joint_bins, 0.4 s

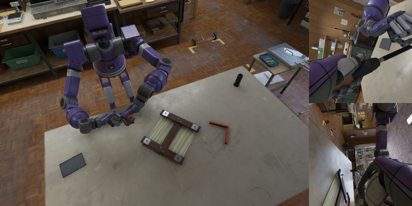R joints 70 32 -31 84 115 -76 -120, 535 -44 166, 40 71 -57, -67 66 34, 0, tips 18 39 106, 19 52 108, 7 44 64, -10 43 57. L joints 111 27 -69 78 92 -48 -61, 668 -17 279, 61 -18 -77, 9 98 -16, 0, tips 66 -96 79, 21 -30 73, 5 -26 65, -11 -25 60. Torso joints 386. Base. Camera 1178 -22 1119, -59 18 -79, 35 93 -5

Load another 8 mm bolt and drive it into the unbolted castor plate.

129 127 127 127 127 128 129 0 127 127 128 128 128 128 128 128 128 128 128 128 128 128 128 128 128 128 128 0 128 128 128 128 128 128 128 128 128 128 128 128 128 128 128 128
